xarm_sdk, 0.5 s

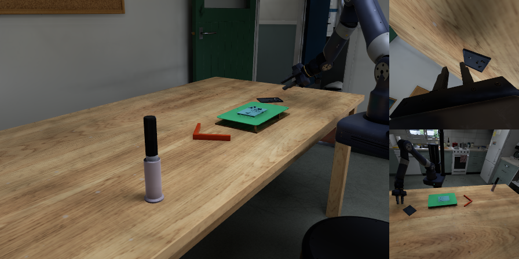R 632 -98 76, 74 33 -58, -67 32 -67, 30. Base. Camera -494 1226 417, 78 -53 -33, -57 -82 -1
arm.set_servo_cartesian([631.9, -97.9, 76.0, -130.8, 27.7, -87.6])
arm.set_gripper_position(232)
base.move(0.0, 0.0, 0.0)

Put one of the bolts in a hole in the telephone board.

arm.set_servo_cartesian([637.4, -85.4, 76.3, -150.9, 49.4, -128.4])
